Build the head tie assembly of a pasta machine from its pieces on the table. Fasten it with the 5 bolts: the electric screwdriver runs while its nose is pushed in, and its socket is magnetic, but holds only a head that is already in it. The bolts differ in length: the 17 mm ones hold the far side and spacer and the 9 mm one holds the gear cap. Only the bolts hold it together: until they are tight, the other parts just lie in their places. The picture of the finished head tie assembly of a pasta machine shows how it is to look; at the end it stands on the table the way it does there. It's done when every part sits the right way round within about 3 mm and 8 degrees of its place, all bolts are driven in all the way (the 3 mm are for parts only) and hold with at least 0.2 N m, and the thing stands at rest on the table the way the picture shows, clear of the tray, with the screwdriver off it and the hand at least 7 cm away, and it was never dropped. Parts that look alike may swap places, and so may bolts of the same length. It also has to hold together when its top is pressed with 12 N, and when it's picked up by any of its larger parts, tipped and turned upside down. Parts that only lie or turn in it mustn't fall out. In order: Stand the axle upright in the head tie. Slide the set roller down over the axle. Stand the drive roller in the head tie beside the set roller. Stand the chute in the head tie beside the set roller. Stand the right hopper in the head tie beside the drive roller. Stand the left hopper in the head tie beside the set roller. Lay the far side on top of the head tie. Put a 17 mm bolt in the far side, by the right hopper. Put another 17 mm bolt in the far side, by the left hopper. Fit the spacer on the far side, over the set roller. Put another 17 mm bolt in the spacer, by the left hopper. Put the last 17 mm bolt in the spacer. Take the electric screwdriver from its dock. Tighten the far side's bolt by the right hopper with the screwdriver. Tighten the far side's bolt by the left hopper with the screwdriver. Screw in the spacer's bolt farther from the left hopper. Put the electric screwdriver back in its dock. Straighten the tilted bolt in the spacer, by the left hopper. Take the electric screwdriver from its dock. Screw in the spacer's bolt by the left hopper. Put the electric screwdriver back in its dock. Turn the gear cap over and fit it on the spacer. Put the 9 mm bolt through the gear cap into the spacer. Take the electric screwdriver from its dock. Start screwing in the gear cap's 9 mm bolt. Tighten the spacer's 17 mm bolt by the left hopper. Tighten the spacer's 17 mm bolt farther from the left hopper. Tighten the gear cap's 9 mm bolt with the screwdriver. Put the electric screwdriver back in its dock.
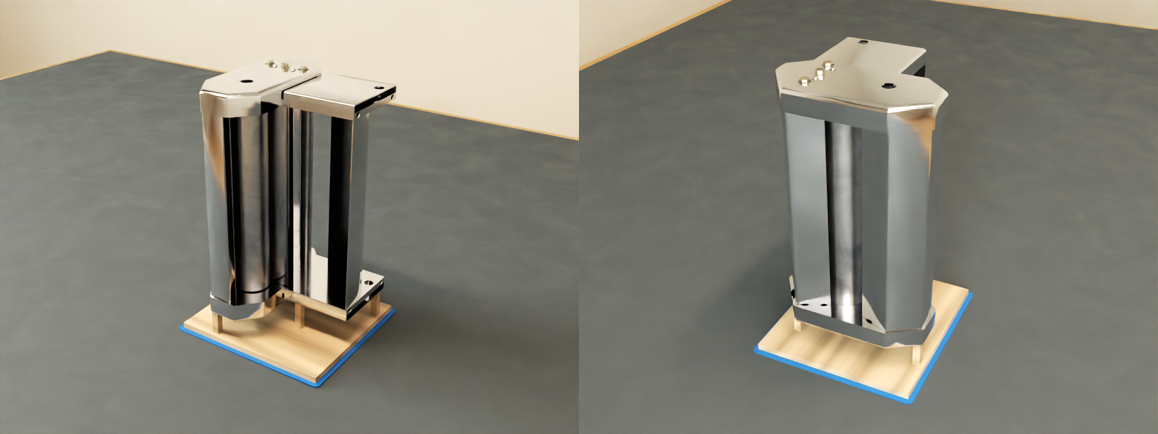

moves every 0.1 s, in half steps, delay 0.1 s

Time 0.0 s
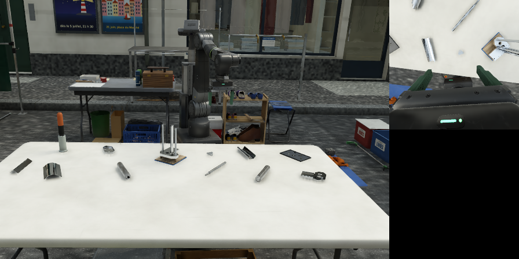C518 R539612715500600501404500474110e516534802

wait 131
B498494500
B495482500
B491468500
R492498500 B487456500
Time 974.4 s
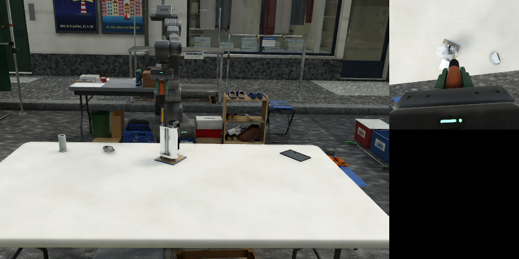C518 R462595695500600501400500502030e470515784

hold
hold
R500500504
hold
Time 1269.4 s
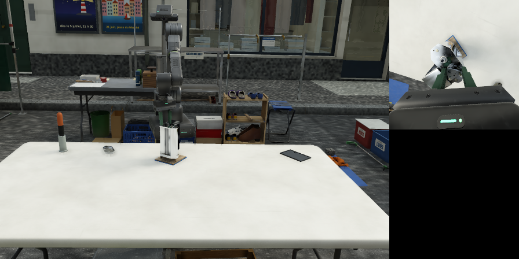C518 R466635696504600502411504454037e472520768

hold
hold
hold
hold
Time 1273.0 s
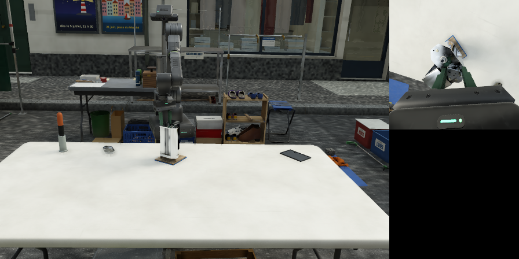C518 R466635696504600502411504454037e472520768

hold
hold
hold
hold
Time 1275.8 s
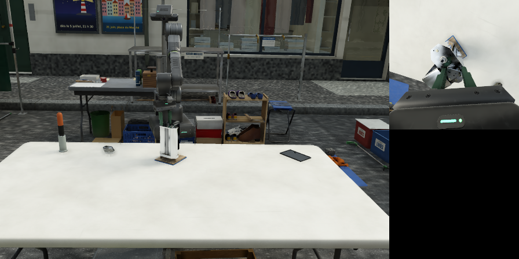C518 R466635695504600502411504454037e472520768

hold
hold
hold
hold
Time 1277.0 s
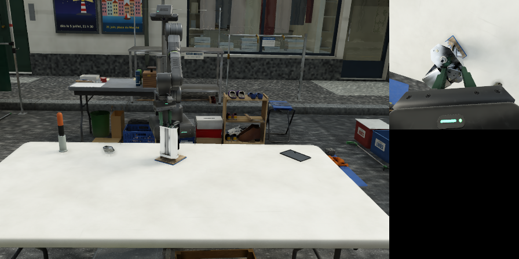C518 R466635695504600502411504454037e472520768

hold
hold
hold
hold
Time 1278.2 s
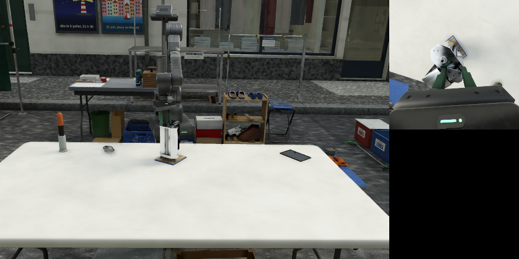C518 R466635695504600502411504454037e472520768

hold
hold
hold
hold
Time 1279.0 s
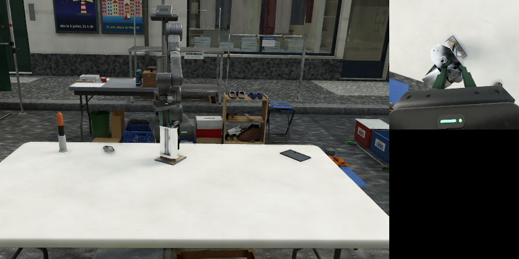C518 R466635695504600502411504454037e472520768

hold
hold
R498498502500502500500
R496498502500504500500
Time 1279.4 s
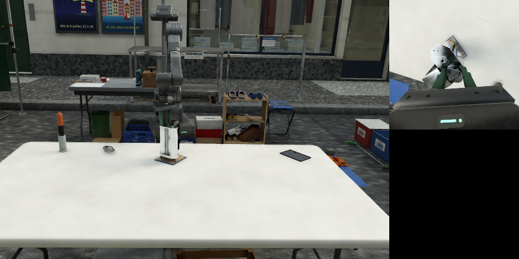C518 R466635695504600502411504454037e472520768

R496500502500506500500
hold
R496500500500504500500
R496500500500504500500
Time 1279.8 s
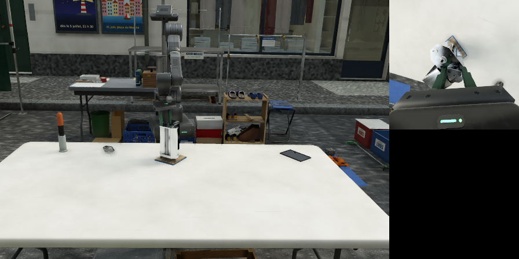C518 R466635696504600502410505457037e472520768

R496498500500506500500
hold
R496498500498504500500
hold
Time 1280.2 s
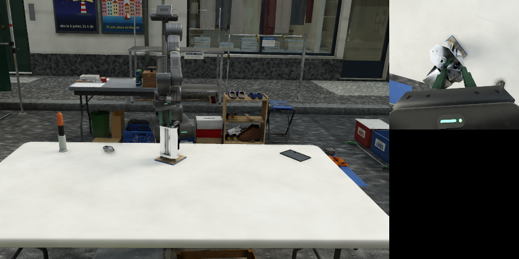C518 R466635696504600502409505459037e472520768

hold
R496498500500502502500
hold
hold
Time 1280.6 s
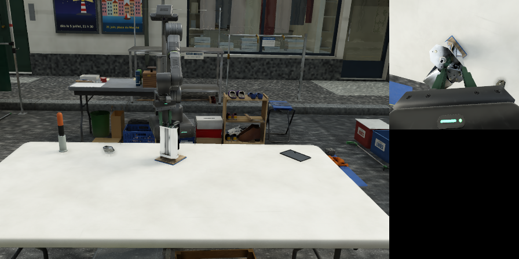C518 R466635696504600502409504460038e472520768

hold
hold
hold
hold
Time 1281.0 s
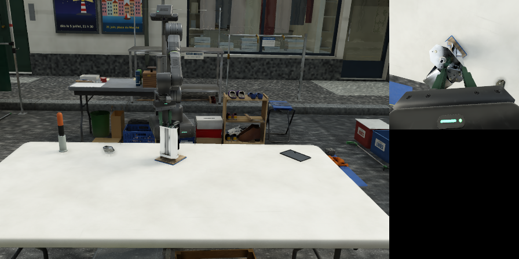C518 R466635696504600502409504460037e472520768

hold
hold
hold
hold
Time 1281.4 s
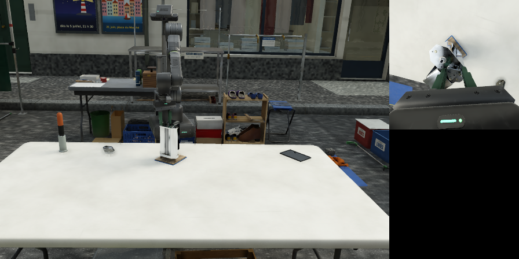C518 R466635696504600502409504460038e472520768

hold
hold
hold
hold
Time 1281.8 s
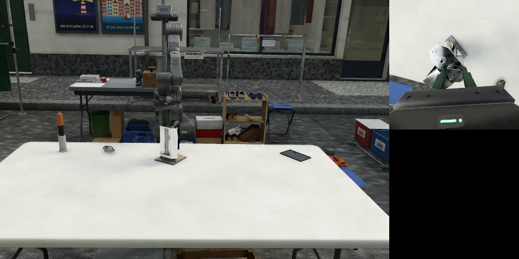C518 R466635696504600502409504460038e472520768

hold
hold
hold
hold
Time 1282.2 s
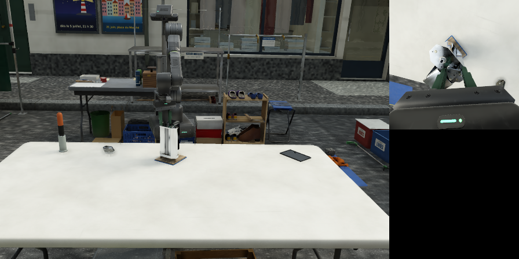C518 R466635696504600502409504460038e472520768

hold
hold
hold
hold
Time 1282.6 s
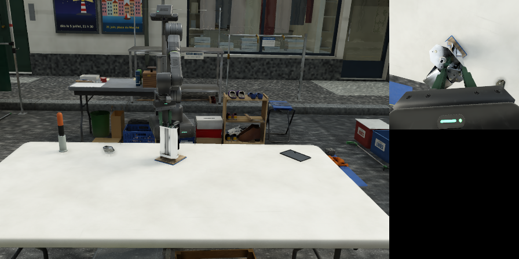C518 R466635696504600502409504460038e472520768

hold
hold
hold
hold
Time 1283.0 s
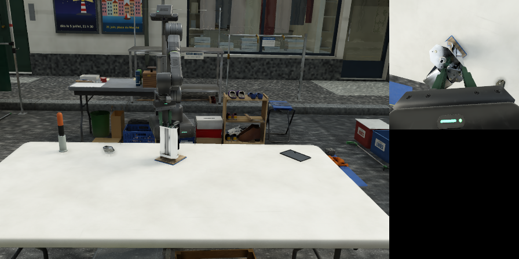C518 R466635696504600502409504460038e472520768

hold
hold
hold
hold
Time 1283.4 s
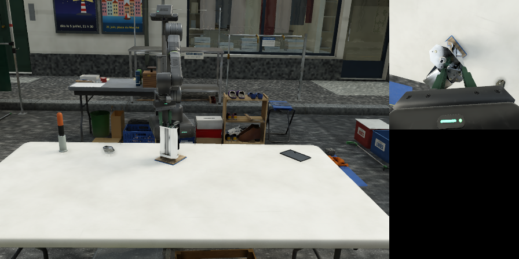C518 R466635696504600502409504460038e472520768

hold
hold
hold
hold
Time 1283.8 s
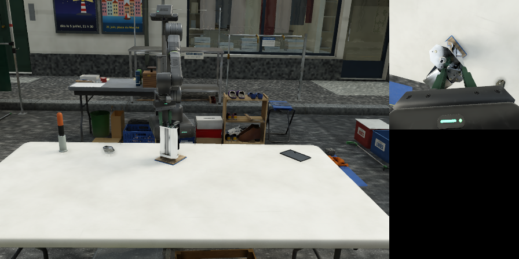C518 R466635696504600502409504460038e472520768

hold
hold
hold
hold
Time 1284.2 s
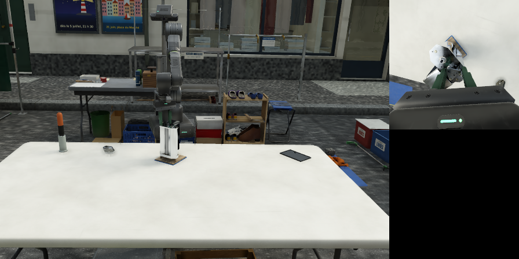C518 R466635696504600502409504460038e472520768

hold
hold
hold
hold
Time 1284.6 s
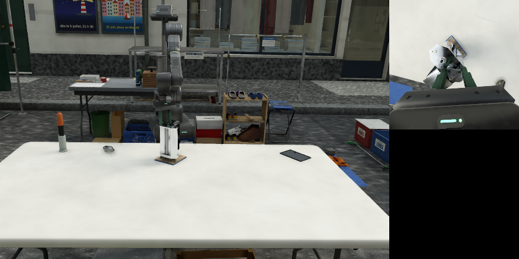C518 R466635696504600502409504460038e472520768

hold
hold
hold
hold
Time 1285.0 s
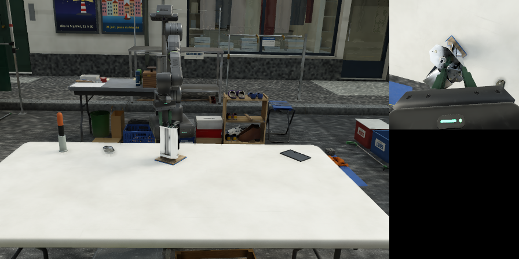C518 R466635696504600502409504460038e472520768

hold
hold
hold
hold
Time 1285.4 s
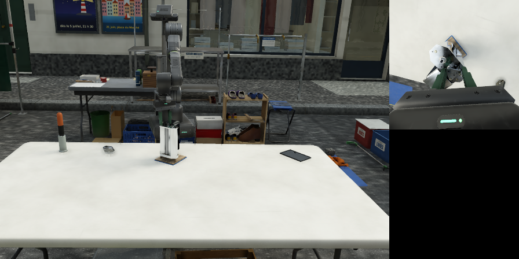C518 R466635696504600502409504460038e472520768

hold
hold
hold
hold
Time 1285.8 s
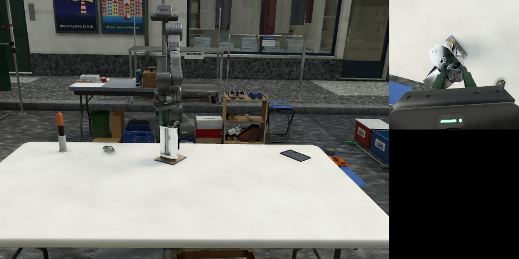C518 R466635696504600502409504460038e472520768

R496500500500500500508
hold
R498500500500500500514
hold
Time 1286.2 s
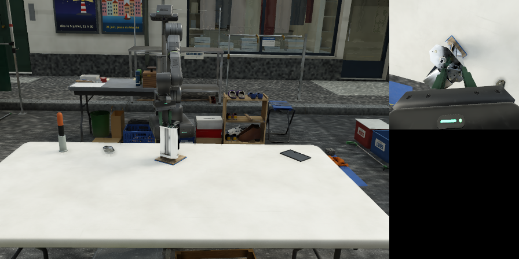C518 R466635696504600502409505460038e472520768

R498500500500502500505
hold
R500498502
hold
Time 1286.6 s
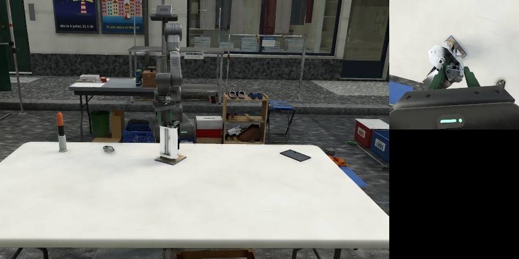C518 R466635695504600502408505461043e472520768

R500498502498498500504
hold
R500496502500500500500
R500492502
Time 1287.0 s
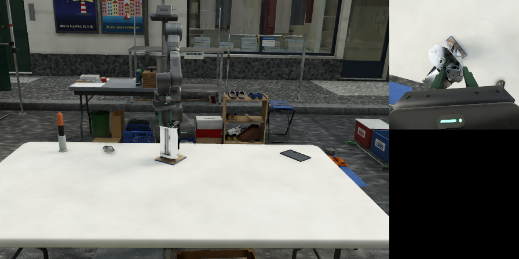C518 R466635695504600502409504460043e472520768

R498486502
R498482504
R500478502
R502476502
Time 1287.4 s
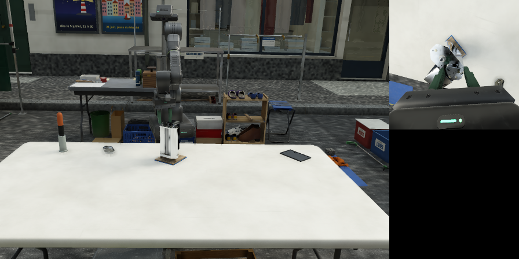C518 R465632696504600502408504460047e471519770

R500478502
R500484502
R500490502
hold
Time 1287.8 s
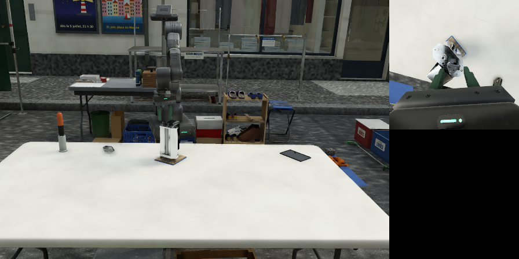C518 R466628696504600502408504460047e471519772

hold
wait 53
R498500502496498498469
R496500502488496495500
R494500502481492491500
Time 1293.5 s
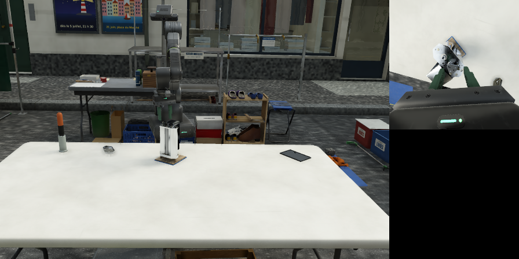C518 R465628696505600500409505459047e471519772

R494502502475490488500
R494504500471488486500
R492502501469486486500
R492500503469486486500
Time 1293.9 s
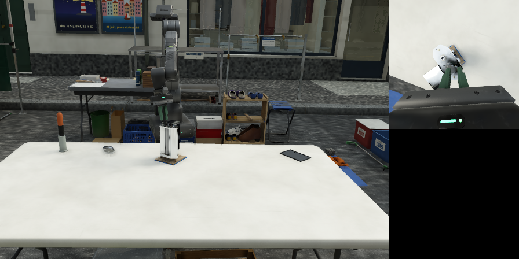C518 R464629695517596479414504450016e468516780

R494500504471488488500
R494500502475490490500
R494498502479492491500
R496498502486496495500
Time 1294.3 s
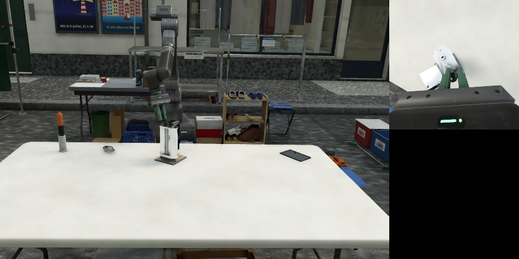C518 R462629696527589463418501442016e465515785

R500500502494498496500
hold
hold
hold
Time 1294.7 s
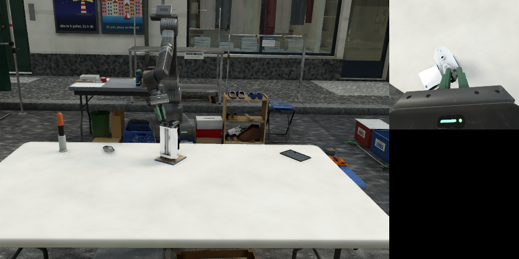C518 R462629696529587461419500442016e465515785

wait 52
R500498500500500500503
R502502500500500502500
R502506498
R504508498
R504508498500500500495
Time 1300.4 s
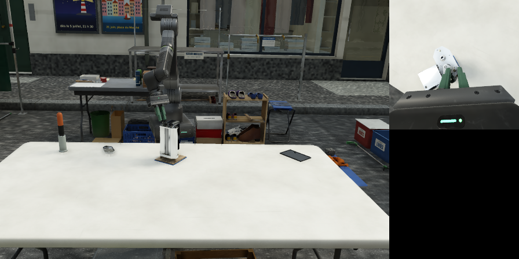C518 R462630695528588461419500442019e465515784

R504506500
R502504500
R502502500
R502502500
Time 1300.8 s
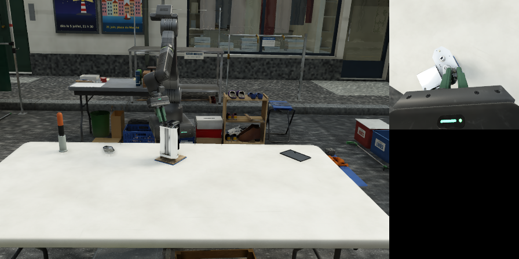C518 R463632695528588461419500442014e465515783

R502502500
hold
R500500500
hold
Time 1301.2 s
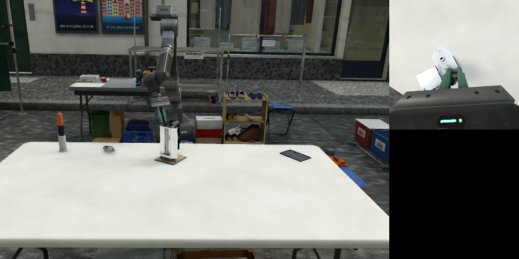C518 R463632694528588461419500442014e465515782

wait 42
R502500502500500500495
hold
R500500502500500500495
R500498502500500500497
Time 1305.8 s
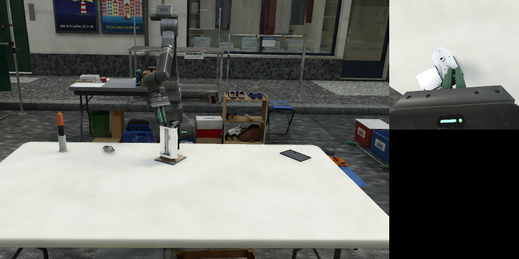C518 R463632694528588461419500442007e465515782

hold
hold
hold
hold
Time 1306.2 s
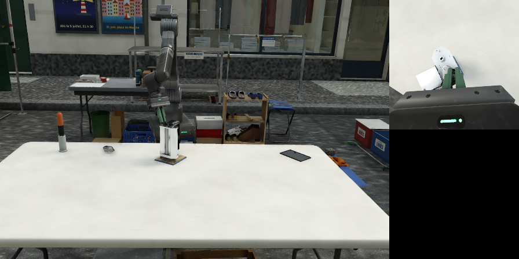C518 R463632695528588461419500442006e465515782

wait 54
R500498502
R500496502
hold
R500496502
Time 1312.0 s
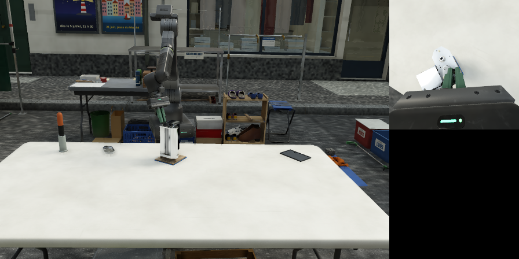C518 R463632695528588461419500442006e465515782

R500496504
R500494504
R500494504
R498494504
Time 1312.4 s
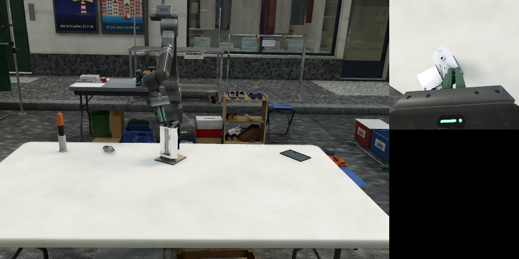C518 R463631695528588461419500442006e465515783

R498492504
R498492504
R500492504
R500494504
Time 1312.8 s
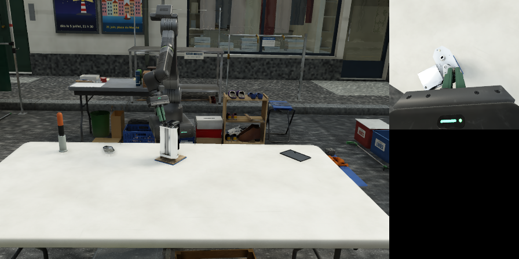C518 R463630696528588461419500442006e465515784

R498494504
R498494504
R498494504
hold
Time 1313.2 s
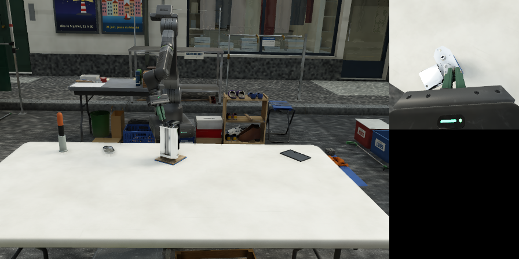C518 R462629696528588461419500442006e465514786

hold
hold
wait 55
R502498500502502502500
R502496500508504505500
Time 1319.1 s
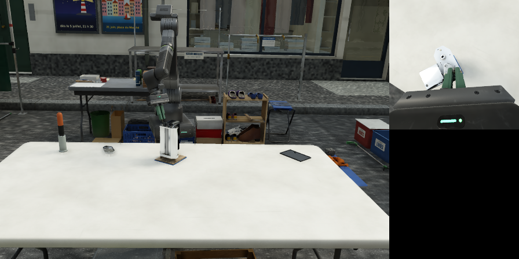C518 R462629696528588461419500442006e465514786

R504496498513504509500
R504496496517506511500
R504496496521508513500
R504496496525510514500
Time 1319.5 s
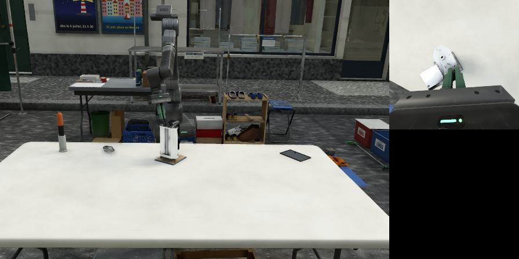C518 R463628696520593470416500445006e467515785

R504498496527510516500
R504498496527510516500
R504500496525508514500
R504500496521508513500
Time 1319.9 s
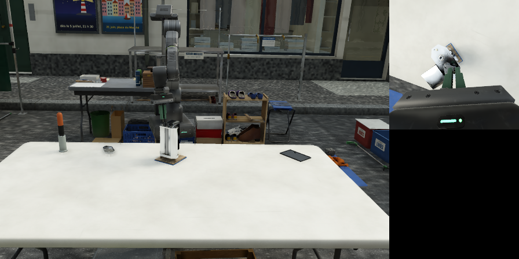C518 R463628694506599490412500452006e470517776

R502500498517506511500
R502500500512504507500
R500500500506502506500
hold
